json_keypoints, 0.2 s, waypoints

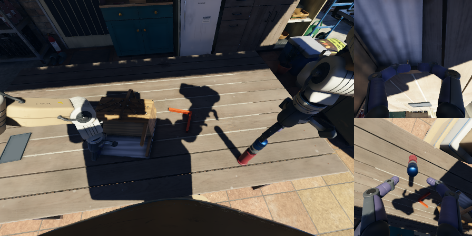R 321 -304 260, 3 2 -100, -50 87 0, 61, tips 0 -39 146, 0 39 147. L 368 360 17, 6 25 -97, -99 12 -3, 12, tips 0 16 126, 0 -12 125. Base. Head 0 55. Camera 90 0 680, 57 0 -82, 0 -100 0
{"right": {"points": [317.8, -305.6, 380.1, 341.1, -339.0, 260.1, 300.5, -268.4, 260.2], "thumb": [0.0, -39.4, 146.0], "index": [0.0, 38.6, 146.8]}, "left": {"points": [361.0, 329.9, 133.2, 352.5, 362.0, 16.8, 383.8, 358.1, 17.7], "thumb": [0.0, 16.3, 125.9], "index": [0.0, -11.9, 124.6]}, "base": [0.0, 0.0, 0.000], "head": [0.000, 0.959]}

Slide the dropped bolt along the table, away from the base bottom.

{"right": {"points": [317.9, -305.5, 380.0, 341.2, -339.0, 260.1, 300.7, -268.4, 260.1], "thumb": [0.0, -39.3, 146.0], "index": [0.0, 39.0, 146.9]}, "left": {"points": [364.0, 329.8, 132.8, 361.2, 361.2, 16.6, 381.2, 358.7, 17.1], "thumb": [0.0, 8.3, 123.9], "index": [0.0, -1.9, 121.6]}, "base": [0.0, -0.1, 0.000]}
